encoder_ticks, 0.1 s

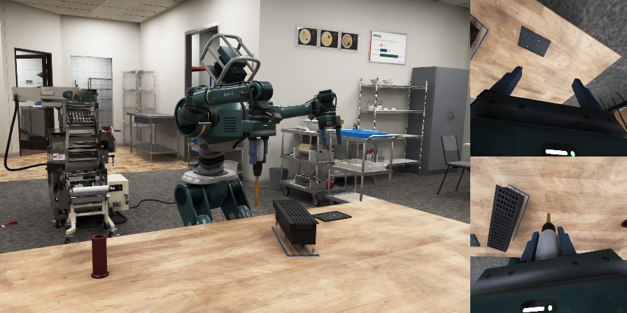R joints 108 35 -110 39 106 -95 2, 601 -401 314, 0 0 -100, 0 -100 0, 35. L joints 104 61 -88 114 91 -92 51, 450 261 311, 24 -1 -97, 3 100 0, 100. Torso joints 400. Base. Camera 1454 -1353 502, -70 70 -14, 71 71 2
3273,2451,801,2496,3255,962,2073,35,3232,2741,1047,3344,3087,1005,2631,100,400,0,0,2048

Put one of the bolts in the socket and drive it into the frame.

3274,2451,801,2497,3255,961,2074,0,3178,2699,1026,3314,3064,1039,2609,100,400,0,0,2048
